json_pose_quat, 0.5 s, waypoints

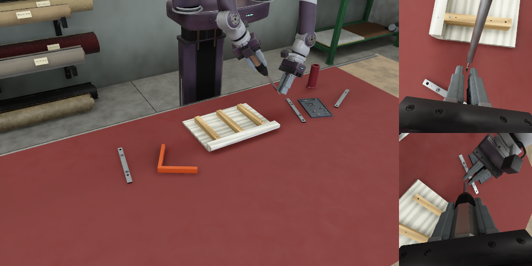R 435 -75 990, 14 58 -80, 51 65 57, 33. L 458 44 860, 15 -50 -85, -98 0 -18, 12. Base. Camera 1404 -870 1543, -71 40 -58, 48 88 1
{"right": {"position": [0.435, -0.075, 0.990], "rotation": [0.016, -0.274, -0.908, -0.317], "gripper": 0.033}, "left": {"position": [0.458, 0.044, 0.860], "rotation": [0.123, 0.663, -0.697, 0.243], "gripper": 0.012}, "base": [0.000, 0.000, 0.000]}

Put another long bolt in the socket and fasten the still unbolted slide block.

{"right": {"position": [0.459, -0.126, 1.007], "rotation": [-0.013, -0.164, -0.969, -0.186], "gripper": 0.023}, "left": {"position": [0.465, 0.123, 0.852], "rotation": [0.017, 0.616, -0.778, 0.122], "gripper": 0.005}}
